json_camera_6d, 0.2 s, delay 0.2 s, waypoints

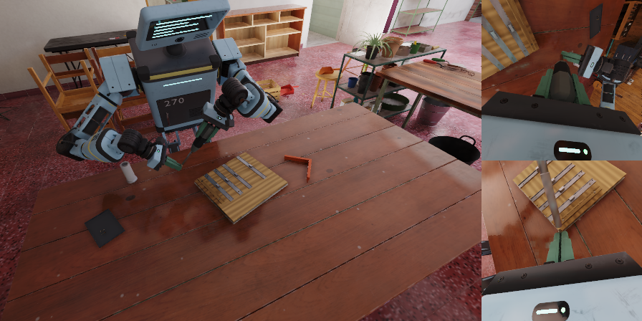R -260 26 955, 70 46 54, 15 64 -75, 2. L -142 -93 870, -58 67 45, -79 -36 -49, 34. Base. Camera 766, -3 -75 -66
{"right": {"position": [-0.260, 0.026, 0.955], "rotation": [0.695, -0.609, -0.382, 0.153, 0.645, -0.749], "gripper": 0.002}, "left": {"position": [-0.142, -0.093, 0.870], "rotation": [0.165, 0.646, -0.745, -0.795, -0.360, -0.488], "gripper": 0.034}, "base": [0.000, 0.000, 0.000]}

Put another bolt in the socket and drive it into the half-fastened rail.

{"right": {"position": [-0.255, 0.019, 0.950], "rotation": [0.695, -0.610, -0.381, 0.154, 0.644, -0.750], "gripper": 0.000}, "left": {"position": [-0.142, -0.094, 0.870], "rotation": [0.165, 0.646, -0.745, -0.793, -0.363, -0.489], "gripper": 0.000}, "base": [-0.001, -0.001, 0.000]}
